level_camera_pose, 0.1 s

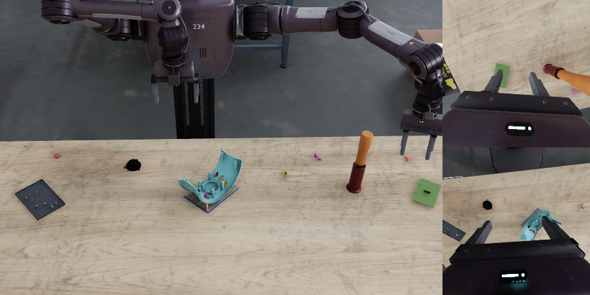R -138 910 1260, 0 100 0, 100 0 2, 110. L 561 976 1086, -3 97 -25, -93 6 36, 58. Base. Camera 1176, 0 66 75, 100 0 0
R466727565500600500600500502110 L640744521497597475407506536058 B500500500

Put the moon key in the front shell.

L648751529499597478402503518052
